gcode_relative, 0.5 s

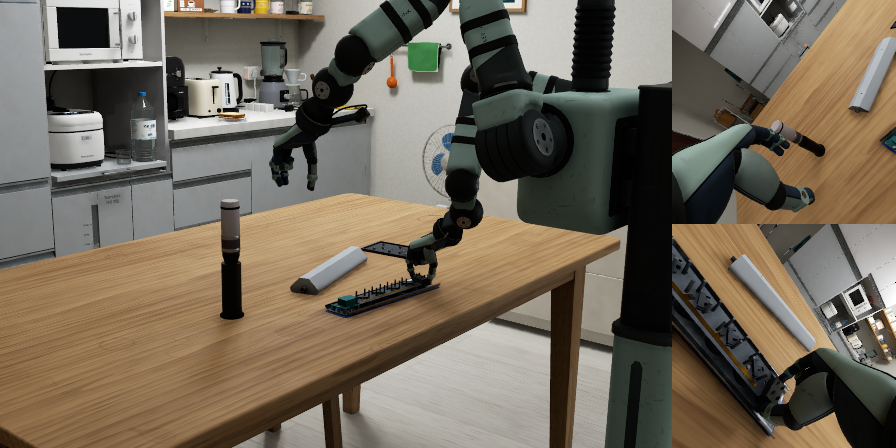R 458 -95 788, 11 -9 -99, 99 -8 12, 21, tips 12 16 104, 12 62 105, 5 38 52, -8 36 47. L 469 292 1048, 0 0 -100, -100 -1 0, 55, tips 13 -6 104, 20 -73 105, 6 -73 105, -9 -34 55. Base. Camera -584 1413 1326, 63 -74 -23, -76 -65 1

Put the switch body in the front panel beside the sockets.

T1 G91 G1 X1.8 Y-0.4 Z-4.3 A0.5 B5.5 C0.0 S5.5
T2 G91 G1 X0.0 Y0.0 Z0.0 A0.0 B0.0 C0.0 S55.1
